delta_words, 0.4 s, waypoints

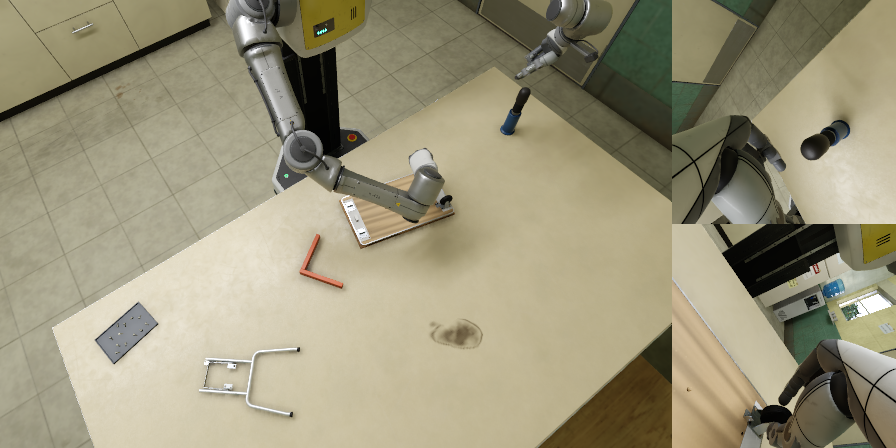R 232 1075 755, 43 85 30, -31 -17 93, 11, tips 15 31 134, 16 70 135, 7 47 80, -11 44 71. L 509 898 966, -68 72 -12, -46 -55 -69, 35, tips 13 -15 134, 16 -86 136, 7 -47 80, -11 -44 71. Base. Camera 1894, -4 88 47, 100 5 0

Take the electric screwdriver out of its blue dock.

R left 5 up 25 near 7 open 1t500500500i500500500m500500499r500500500 L right 0 open 1t500500500i500500500m500500500r500500500 B500500500
